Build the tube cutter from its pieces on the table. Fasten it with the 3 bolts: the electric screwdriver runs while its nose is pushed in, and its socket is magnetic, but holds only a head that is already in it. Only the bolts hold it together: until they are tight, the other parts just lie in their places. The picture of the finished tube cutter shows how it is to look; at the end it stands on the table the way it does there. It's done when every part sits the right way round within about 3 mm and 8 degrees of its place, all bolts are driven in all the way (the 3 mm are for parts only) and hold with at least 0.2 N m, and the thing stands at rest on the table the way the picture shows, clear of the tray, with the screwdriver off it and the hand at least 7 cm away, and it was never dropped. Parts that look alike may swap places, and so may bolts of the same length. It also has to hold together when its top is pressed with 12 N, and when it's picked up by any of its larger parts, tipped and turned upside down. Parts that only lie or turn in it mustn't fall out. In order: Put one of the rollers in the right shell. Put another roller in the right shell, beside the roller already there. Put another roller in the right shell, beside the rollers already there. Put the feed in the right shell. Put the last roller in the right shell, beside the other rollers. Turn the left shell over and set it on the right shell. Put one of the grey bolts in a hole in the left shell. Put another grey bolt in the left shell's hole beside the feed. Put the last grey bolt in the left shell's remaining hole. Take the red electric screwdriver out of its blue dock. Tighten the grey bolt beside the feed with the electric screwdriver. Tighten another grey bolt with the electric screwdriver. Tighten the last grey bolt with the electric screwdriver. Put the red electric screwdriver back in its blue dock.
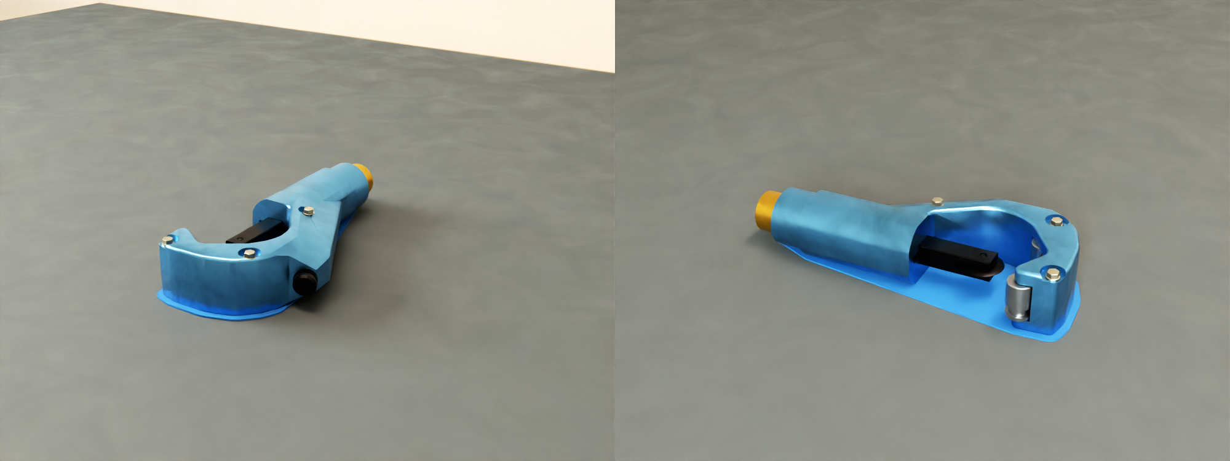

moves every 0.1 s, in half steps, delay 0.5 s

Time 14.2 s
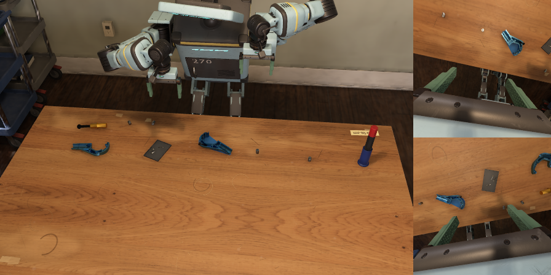C544 R449781603500600500401500513110e391758641 L544768620500600499401500513110e612716655

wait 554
R498502502500502500460
R493508506500510500460e491496508
R484516511502520502460e479490517 Le500500500
R472528522505536503500e467484527
R459540531505550505500e454474542 Le500496500
R449554541507562505460e448468556
R442558547507572507460e448484556
R440554547506576509500
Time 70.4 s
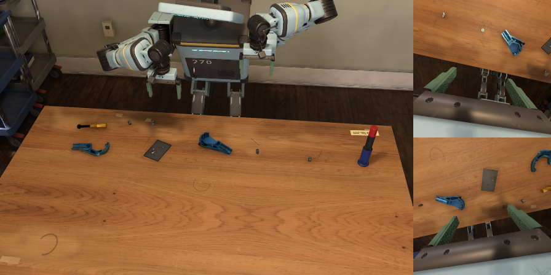C544 R448783604500600501402500518110e390758642 L544768620500600499401500513110e612716655

R440562547506574511500
R440564547507574513500e459522547
R440560547505576513500
R442556547503576516500
